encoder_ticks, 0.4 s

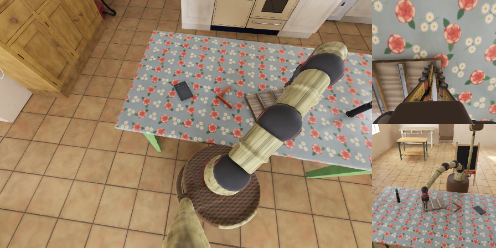R joints 61 52 17 50 0 61 -56, 407 -693 824, 0 -1 -100, -10 -100 1, 5. Torso joints 155. Base. Camera 32 164 1623, 38 -12 -92, -31 -95 0
2745,2635,2243,2616,2046,2741,1416,5,155,0,0,2048

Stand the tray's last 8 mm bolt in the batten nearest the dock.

2744,2637,2245,2616,2046,2736,1416,6,155,0,0,2048
